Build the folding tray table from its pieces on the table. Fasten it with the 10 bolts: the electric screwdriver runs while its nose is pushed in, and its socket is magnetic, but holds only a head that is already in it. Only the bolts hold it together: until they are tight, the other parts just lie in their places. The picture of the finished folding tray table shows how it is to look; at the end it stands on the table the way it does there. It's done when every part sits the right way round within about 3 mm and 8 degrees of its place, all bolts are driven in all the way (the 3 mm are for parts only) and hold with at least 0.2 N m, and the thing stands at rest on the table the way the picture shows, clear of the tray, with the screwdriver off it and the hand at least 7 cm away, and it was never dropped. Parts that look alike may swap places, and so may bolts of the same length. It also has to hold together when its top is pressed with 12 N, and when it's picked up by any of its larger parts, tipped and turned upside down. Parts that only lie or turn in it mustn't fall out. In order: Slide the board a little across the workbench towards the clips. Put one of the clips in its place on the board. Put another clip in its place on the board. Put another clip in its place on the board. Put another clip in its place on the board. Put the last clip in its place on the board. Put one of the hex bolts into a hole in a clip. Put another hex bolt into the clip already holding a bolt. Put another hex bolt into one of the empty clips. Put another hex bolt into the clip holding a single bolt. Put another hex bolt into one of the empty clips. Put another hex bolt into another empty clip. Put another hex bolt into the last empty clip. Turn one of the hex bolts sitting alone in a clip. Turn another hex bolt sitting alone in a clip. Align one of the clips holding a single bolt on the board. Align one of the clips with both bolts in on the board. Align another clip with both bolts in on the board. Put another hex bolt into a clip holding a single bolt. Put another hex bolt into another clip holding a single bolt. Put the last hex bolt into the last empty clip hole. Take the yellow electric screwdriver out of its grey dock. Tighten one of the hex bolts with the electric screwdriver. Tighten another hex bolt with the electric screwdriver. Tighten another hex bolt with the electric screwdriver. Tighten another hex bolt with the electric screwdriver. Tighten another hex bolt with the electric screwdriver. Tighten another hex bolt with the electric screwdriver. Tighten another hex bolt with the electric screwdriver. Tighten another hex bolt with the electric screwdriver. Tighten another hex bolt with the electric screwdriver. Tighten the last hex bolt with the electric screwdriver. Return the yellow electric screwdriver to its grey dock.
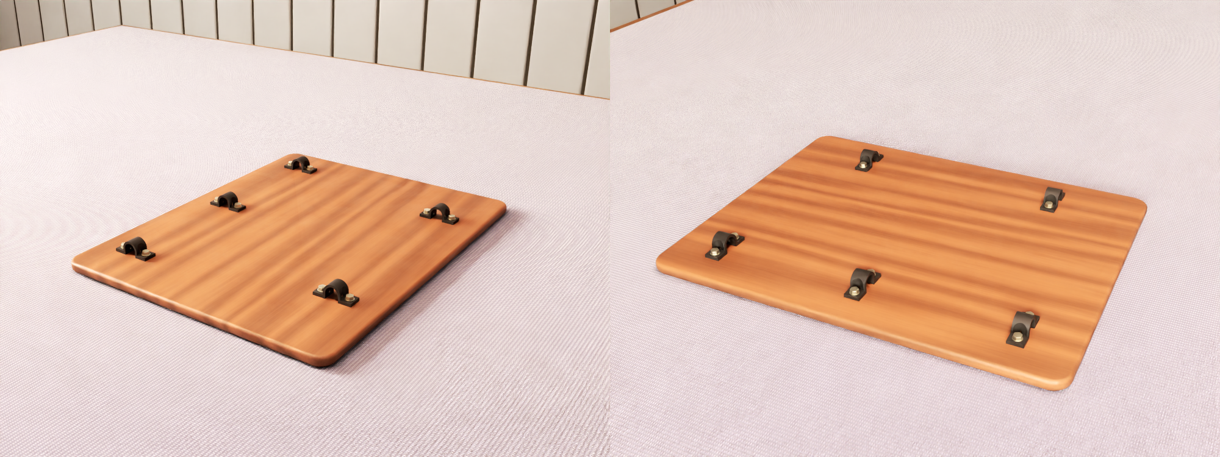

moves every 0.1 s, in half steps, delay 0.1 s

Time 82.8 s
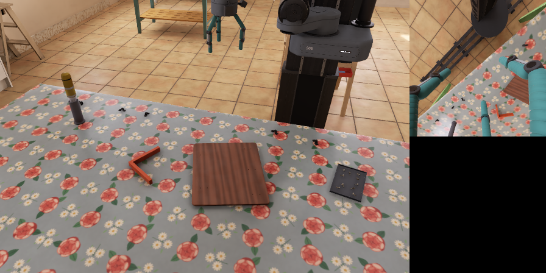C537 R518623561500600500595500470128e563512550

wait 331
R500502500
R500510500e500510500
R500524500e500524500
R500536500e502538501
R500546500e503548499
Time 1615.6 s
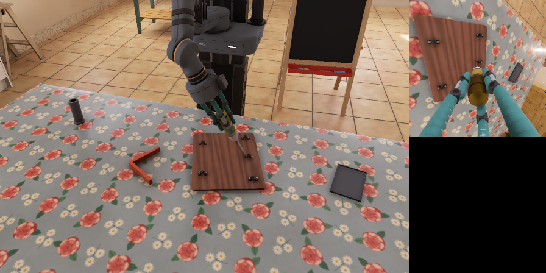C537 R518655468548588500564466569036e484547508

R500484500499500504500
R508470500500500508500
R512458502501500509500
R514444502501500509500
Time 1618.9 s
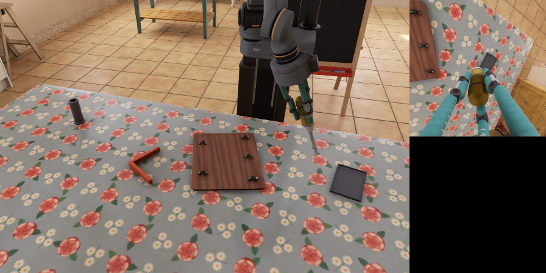C537 R577633451540592500567471569036e546533501

hold
hold
hold
hold
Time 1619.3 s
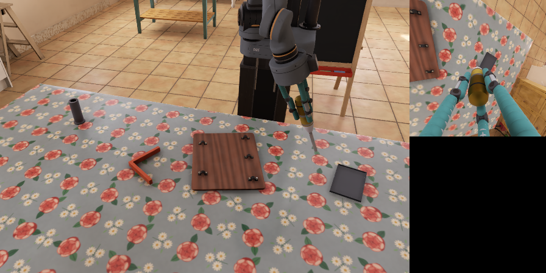C537 R576633451541591499566471569036e546533501

hold
hold
hold
hold
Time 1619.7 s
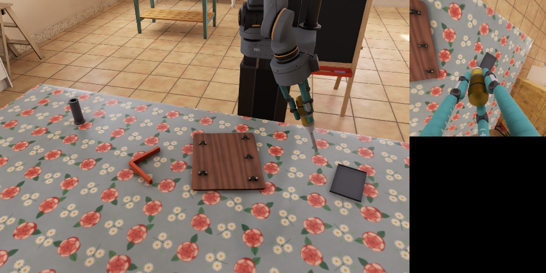C537 R576633451541591499566471569036e546533501

hold
hold
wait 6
R496498499
R489502496501500504500
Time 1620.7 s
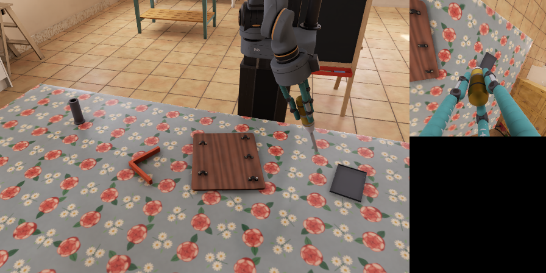C537 R576633451540592499567471569036e546534501

R475506492500500508500
R457512484500500515500
R440516479500500521500
R427520473500500527500
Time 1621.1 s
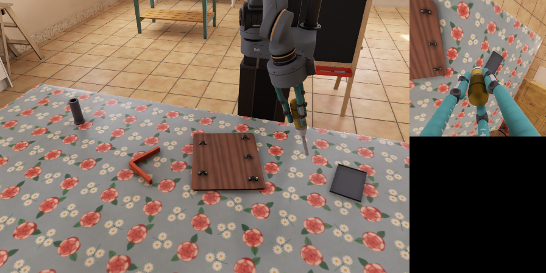C537 R565636447528596500570480569036e545535498

R422524469501502530500
R424522470501502530500
R429520471500500527500
R438514476499500523500
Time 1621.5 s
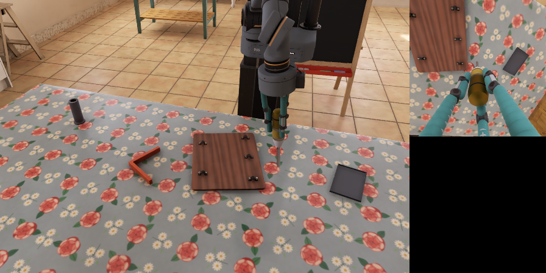C537 R549641440508600501573494568036e546540493

R452510481498500518500
R465508485498500512500
R480506490500500508500
R491500495
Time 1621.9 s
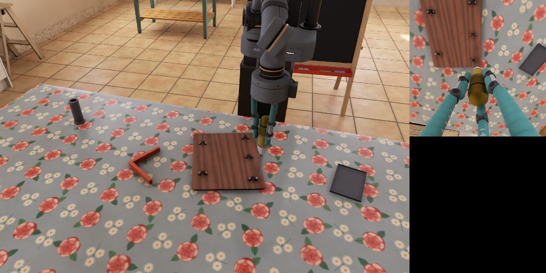C537 R543643437500600500573500568036e546543490

R498498499
hold
hold
hold
hold
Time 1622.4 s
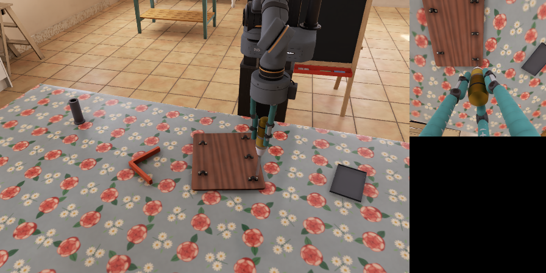C537 R543643437500600500573500568036e546543490

hold
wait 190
R503502505499500504500
R505510510497502510500
R514516515494502513500
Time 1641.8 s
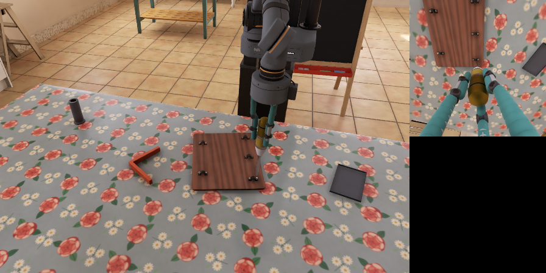C537 R543645438495600498574505567036e547542490

R521518519493500515500e537480508
R523518520492498512500
R522512517493498508500
R513506512
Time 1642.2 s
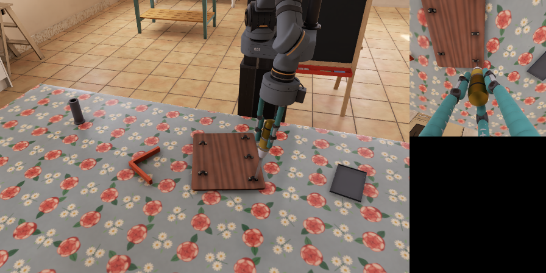C537 R548649442488599492572514568036e554538493

R505500504
hold
hold
hold
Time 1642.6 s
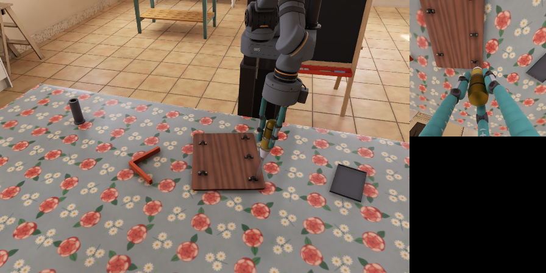C537 R548649442488599493572514568036e555538493

hold
hold
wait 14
R500500500
hold
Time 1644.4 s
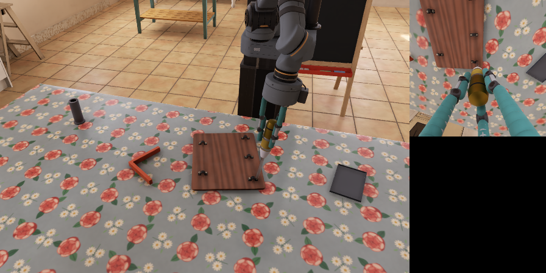C537 R548650442488599493572514568036e555538493

hold
hold
hold
hold
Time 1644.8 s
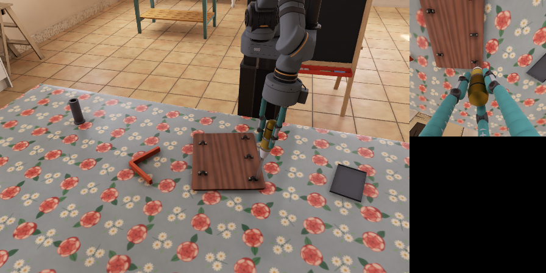C537 R548650442488599493572514568036e555538492

hold
hold
R499500502
hold
hold
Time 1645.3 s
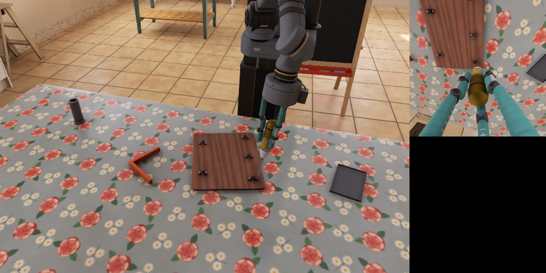C537 R548650442487599493572514568036e555538493

hold
hold
hold
R500496500
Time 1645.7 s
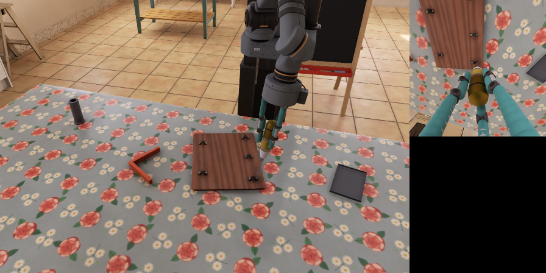C537 R548650442488599493572514568036e555539492

hold
hold
R500500500
R500504500
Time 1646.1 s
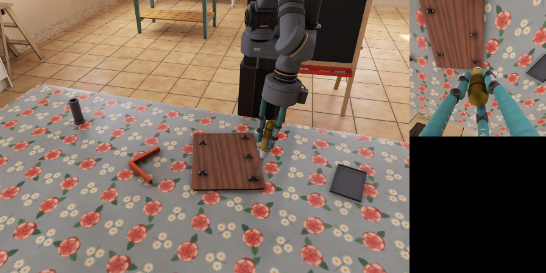C537 R548650442488599493572514568036e555539492

R500504500
R500504500
R500506500
hold
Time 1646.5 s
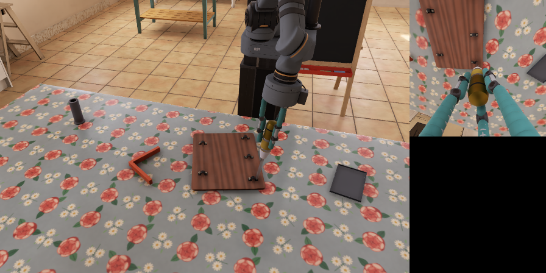C537 R548651442487599493572514568036e555539492

R498506499
hold
R494506498501500498500
R491506495502500494500
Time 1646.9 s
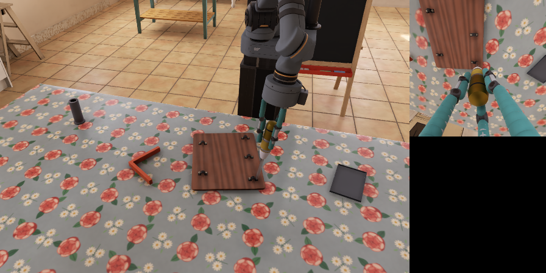C537 R548651442488599493572513568036e554539492

R485504493503500490500
R483506493503500490500
R483506493504500489500
R483506493503502490500
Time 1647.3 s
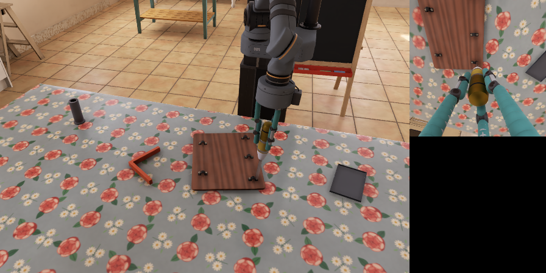C537 R545651441495600496573506568036e549541490

R485506493503500490500
R487506494502500492500
R491506495
R497506497500500500500
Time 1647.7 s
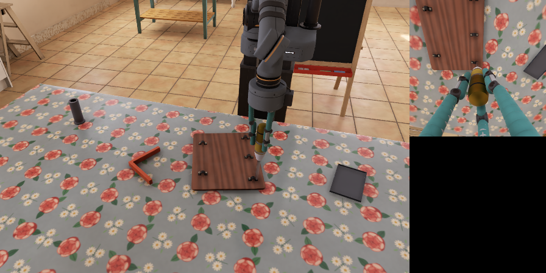C537 R542651440502600499573500568036e545544489

hold
hold
R498506499
hold
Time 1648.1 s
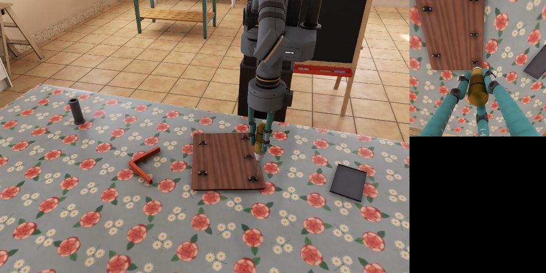C537 R542651440501600499573500568036e545544489

hold
hold
hold
hold
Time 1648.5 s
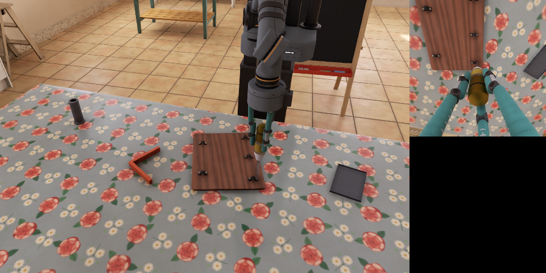C537 R542651440501600499573500568036e545544489

hold
hold
hold
hold
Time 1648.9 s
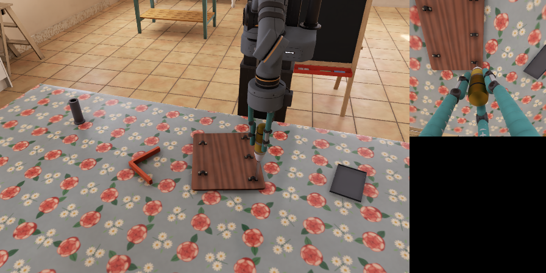C537 R542651440501600499573500568036e545544489

hold
hold
hold
hold
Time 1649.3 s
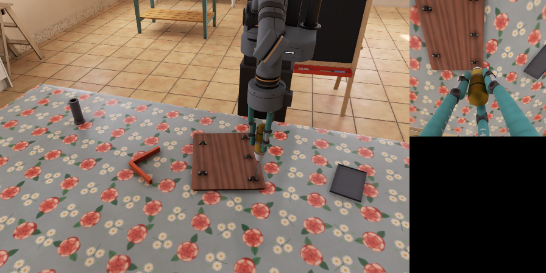C537 R542651440501600499573500568036e545544489

hold
hold
hold
hold
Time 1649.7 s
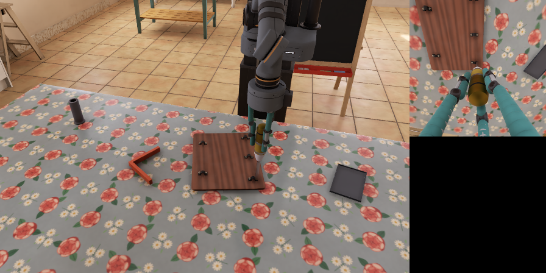C537 R542651440501600499573500568036e545544489

hold
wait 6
R498506499
hold
R499506497
